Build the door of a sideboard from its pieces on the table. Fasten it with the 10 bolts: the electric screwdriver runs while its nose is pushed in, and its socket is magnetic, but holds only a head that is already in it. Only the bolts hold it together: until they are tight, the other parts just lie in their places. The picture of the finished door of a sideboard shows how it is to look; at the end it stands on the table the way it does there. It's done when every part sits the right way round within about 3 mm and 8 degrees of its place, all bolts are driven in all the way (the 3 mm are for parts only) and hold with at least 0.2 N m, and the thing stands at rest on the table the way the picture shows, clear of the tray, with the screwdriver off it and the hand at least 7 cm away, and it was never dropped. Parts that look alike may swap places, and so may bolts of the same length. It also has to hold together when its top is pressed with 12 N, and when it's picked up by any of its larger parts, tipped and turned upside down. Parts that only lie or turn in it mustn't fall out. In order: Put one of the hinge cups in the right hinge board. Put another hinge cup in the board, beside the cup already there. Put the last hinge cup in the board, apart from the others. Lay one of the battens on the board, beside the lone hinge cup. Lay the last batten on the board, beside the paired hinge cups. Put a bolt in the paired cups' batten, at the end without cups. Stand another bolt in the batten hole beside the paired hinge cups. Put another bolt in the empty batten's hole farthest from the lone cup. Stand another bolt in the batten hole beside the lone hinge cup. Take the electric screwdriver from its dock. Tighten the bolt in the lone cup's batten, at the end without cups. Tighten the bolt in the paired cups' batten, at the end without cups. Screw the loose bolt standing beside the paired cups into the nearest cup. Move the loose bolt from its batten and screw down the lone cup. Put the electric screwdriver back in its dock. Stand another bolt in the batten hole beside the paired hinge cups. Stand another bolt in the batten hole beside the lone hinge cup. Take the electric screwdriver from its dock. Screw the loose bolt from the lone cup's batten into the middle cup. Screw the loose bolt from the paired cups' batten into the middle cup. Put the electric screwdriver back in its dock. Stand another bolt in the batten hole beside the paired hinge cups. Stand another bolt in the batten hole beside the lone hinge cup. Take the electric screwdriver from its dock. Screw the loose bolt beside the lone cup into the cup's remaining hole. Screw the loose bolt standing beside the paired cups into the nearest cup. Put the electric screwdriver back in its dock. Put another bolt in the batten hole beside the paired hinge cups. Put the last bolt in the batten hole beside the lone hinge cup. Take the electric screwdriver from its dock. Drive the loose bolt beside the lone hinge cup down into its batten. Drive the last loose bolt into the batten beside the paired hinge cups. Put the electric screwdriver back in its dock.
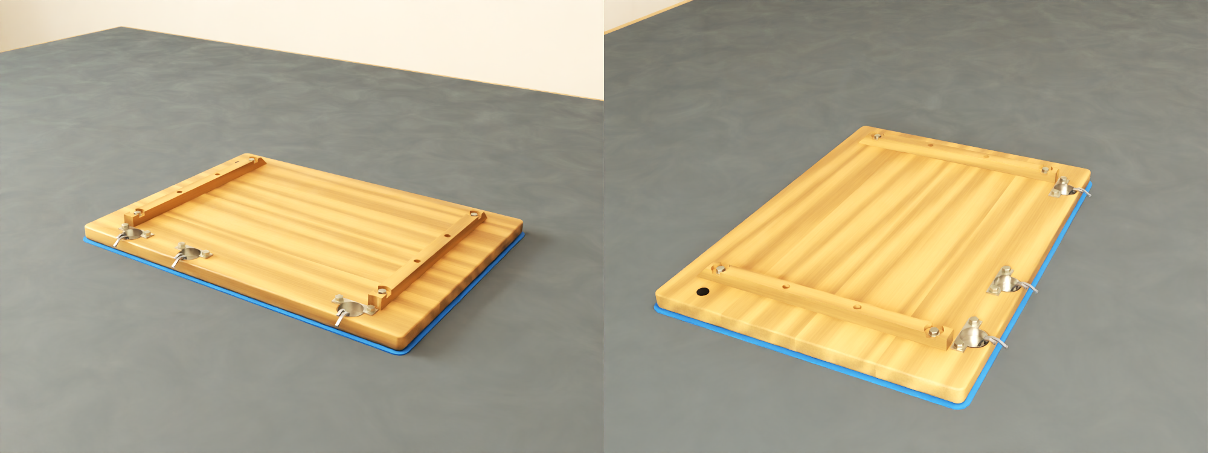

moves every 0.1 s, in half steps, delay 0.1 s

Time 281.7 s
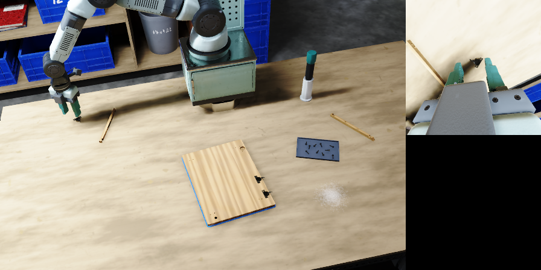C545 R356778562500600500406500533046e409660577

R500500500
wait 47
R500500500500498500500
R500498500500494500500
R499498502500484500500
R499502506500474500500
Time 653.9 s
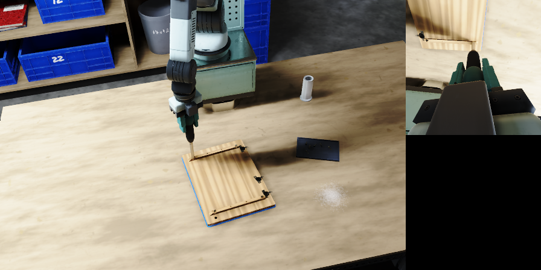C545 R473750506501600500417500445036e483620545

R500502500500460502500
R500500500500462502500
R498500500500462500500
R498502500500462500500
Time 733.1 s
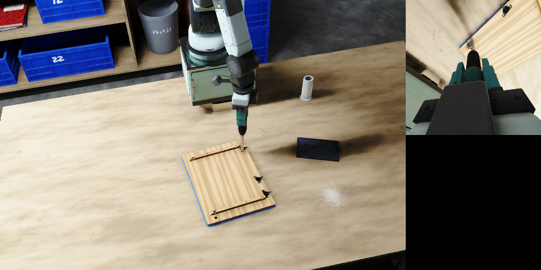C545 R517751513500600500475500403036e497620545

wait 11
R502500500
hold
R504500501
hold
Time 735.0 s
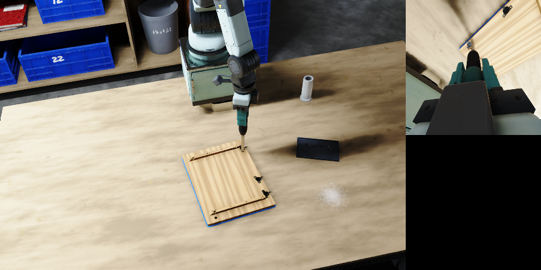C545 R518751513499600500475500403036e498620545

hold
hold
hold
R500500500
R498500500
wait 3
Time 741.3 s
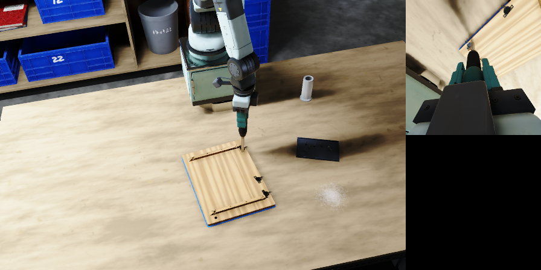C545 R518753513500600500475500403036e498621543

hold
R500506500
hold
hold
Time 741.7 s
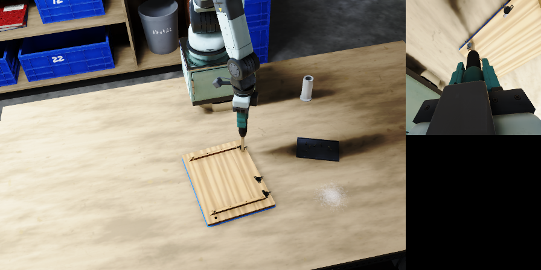C545 R518753513500600500475500403036e498621543

R500506500
hold
hold
hold
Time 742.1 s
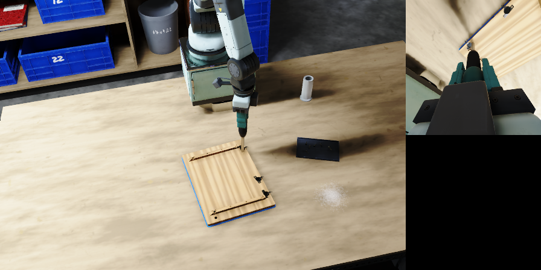C545 R518753513500600500475500403036e498621543

hold
hold
hold
hold
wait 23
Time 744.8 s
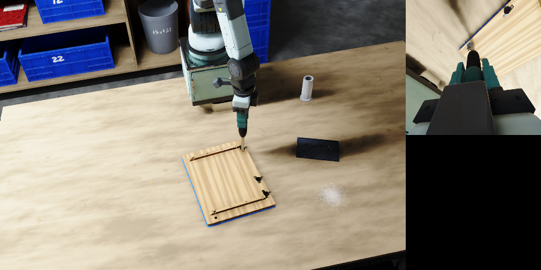C545 R518753513500600500475500403036e498621543

hold
hold
hold
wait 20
R500502500
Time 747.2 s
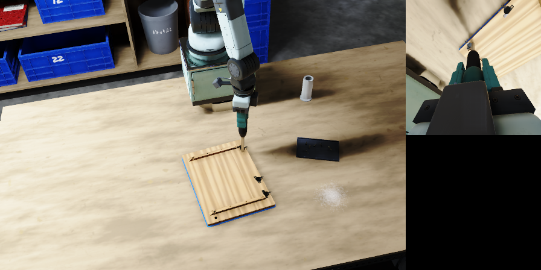C545 R518753513500600500475500403036e498621543

R500498500
R500494500
R500490498
R500488498
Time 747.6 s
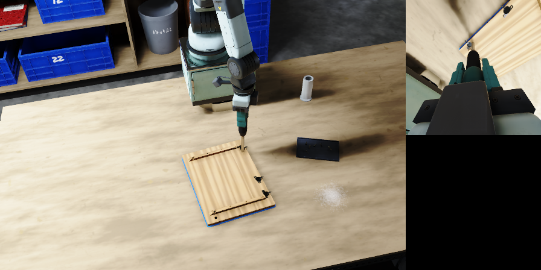C545 R518752513500600500475500403036e498621544

R500484498
R500480500
R502476501
R507464503
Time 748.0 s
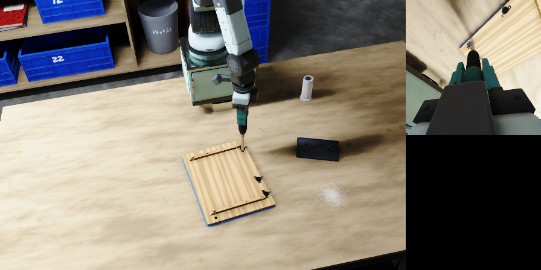C545 R518749513500600500475500403036e497619546

R512450507
R526438516
R543432525
R557432534
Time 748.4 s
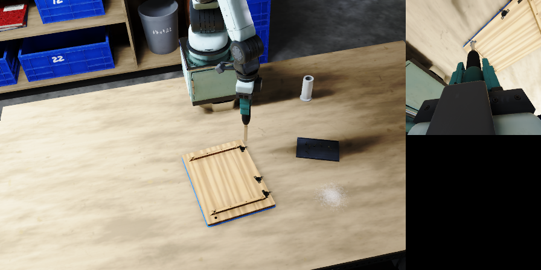C545 R522738516500600500475500403036e496614554

R565440542
R572446551
R575452556
R575460558
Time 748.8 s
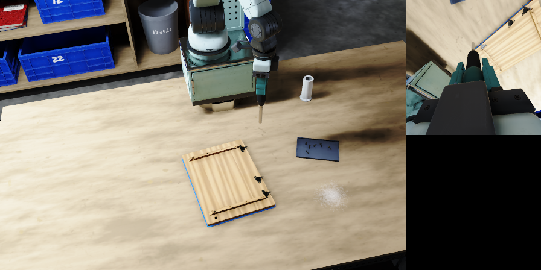C545 R536726525499600500475500403036e498610568

R574468561
R575472565
R569476566
R567478566
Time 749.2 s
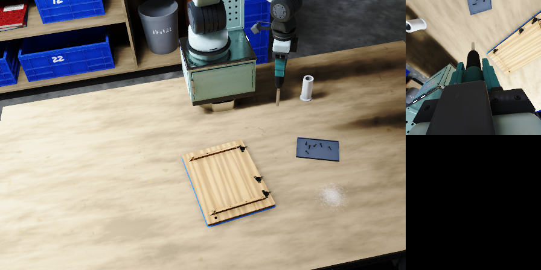C545 R551720538499600500475499403036e501608575

R568478570
R566482573
R563488578
R562494582501500498500
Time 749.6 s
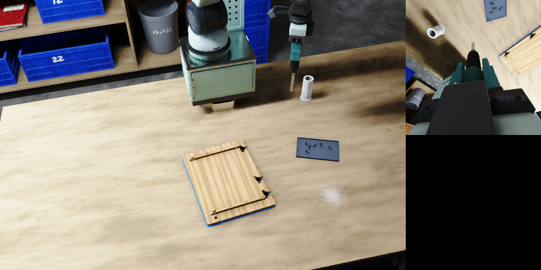C545 R565716553499600499475499403036e504608578

R560496580
R558500581
R554504582
R546510575
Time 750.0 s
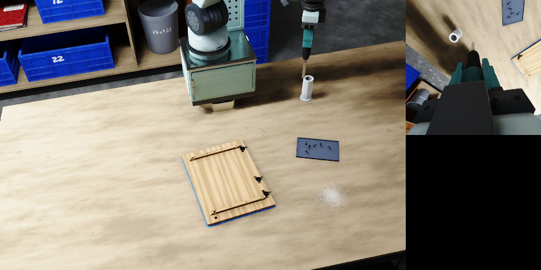C545 R578716570500600500475500403036e510609577

R538514567
R526520551
R519524539
R511522522
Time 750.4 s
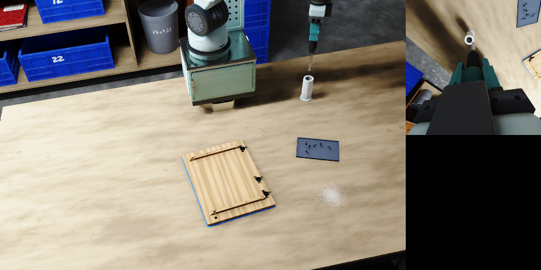C545 R585719583500600500475500403036e519612575

R505520511
R500512502
R498504500
hold
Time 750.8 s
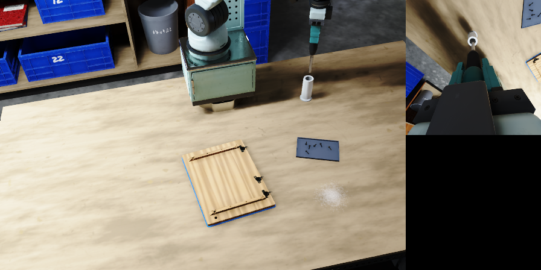C545 R586723585500600500475500403036e523614574

R500498500
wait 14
R500502500
R500508500
R500520500
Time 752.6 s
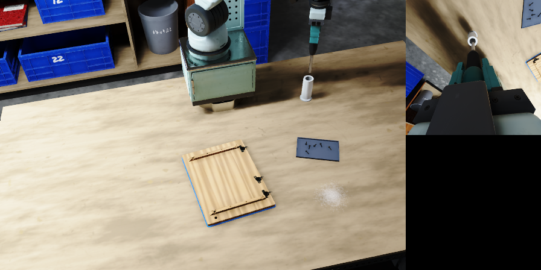C545 R586723585500600500475500403036e523614574

R500536500
R500552502
R499564502
R499566502
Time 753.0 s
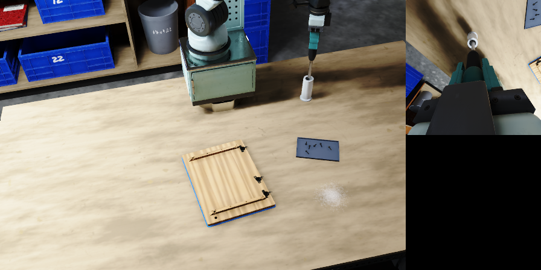C545 R586731585500600500475500403036e528616572

R499566502
R499558502
R499548502
R500532502
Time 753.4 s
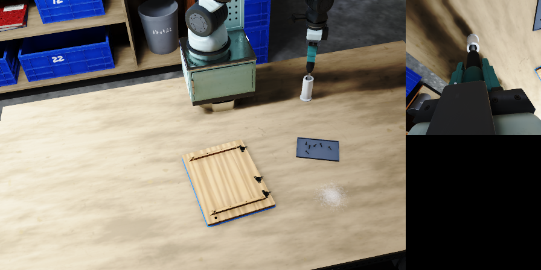C545 R586745586500600500475500403036e538622571

R500520500
R500510500
hold
hold
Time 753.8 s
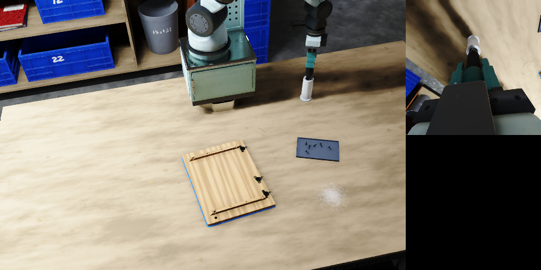C545 R586751586500600500475500403036e542625571

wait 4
R502500500
R501500498
R501504498
R500506500
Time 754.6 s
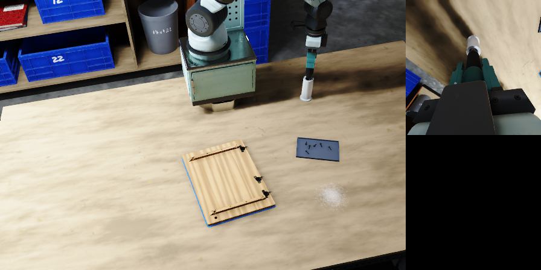C545 R586751586500600500475500403036e542625571

R500508500
R500510500
R500510500
R500510502
